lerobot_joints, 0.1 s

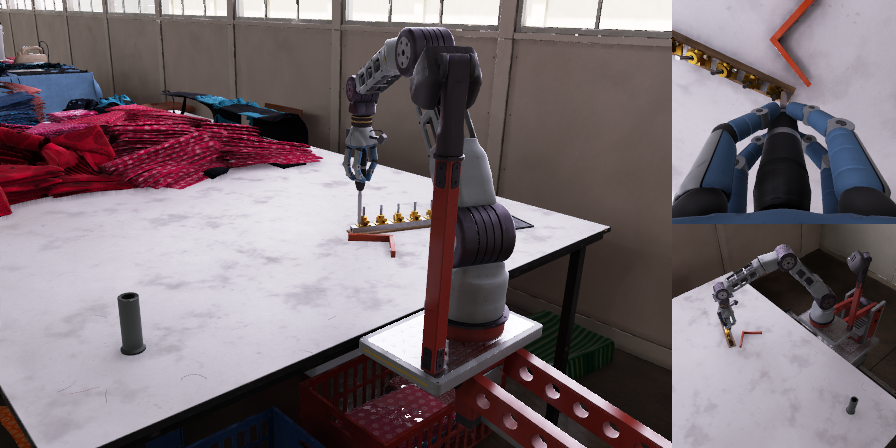R joints 22 32 82 0 65 -118, 889 -232 180, 0 -1 -100, -11 99 -1, 5, tips 19 -11 146, 18 10 145, -18 10 146, -18 -12 146. Torso joints 297. Base. Camera -368 975 635, 71 -63 -33, -66 -75 2
{"j1.pos": 21.9, "j2.pos": 32.5, "j3.pos": 82.5, "j4.pos": 0.0, "j5.pos": 65.0, "j6.pos": -118.1, "grip.pos": 4, "thumb_x.pos": 18.7, "thumb_y.pos": -10.9, "thumb_z.pos": 145.9, "index_x.pos": 18.4, "index_y.pos": 10.0, "index_z.pos": 145.5, "middle_x.pos": -18.4, "middle_y.pos": 10.4, "middle_z.pos": 145.6, "ring_x.pos": -18.4, "ring_y.pos": -11.8, "ring_z.pos": 145.8, "t1.pos": 296.9, "forward.pos": 0.0, "left.pos": 0.0, "turn_left.pos": 0.0}

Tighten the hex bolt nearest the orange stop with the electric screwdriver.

{"j1.pos": 21.9, "j2.pos": 32.6, "j3.pos": 82.6, "j4.pos": 0.0, "j5.pos": 64.7, "j6.pos": -118.0, "grip.pos": 0, "thumb_x.pos": 16.9, "thumb_y.pos": 5.0, "thumb_z.pos": 138.0, "index_x.pos": 24.4, "index_y.pos": -12.0, "index_z.pos": 133.5, "middle_x.pos": -12.4, "middle_y.pos": -13.6, "middle_z.pos": 132.6, "ring_x.pos": -12.4, "ring_y.pos": 11.2, "ring_z.pos": 133.8, "t1.pos": 296.9, "forward.pos": 0.0, "left.pos": 0.0, "turn_left.pos": 0.0}
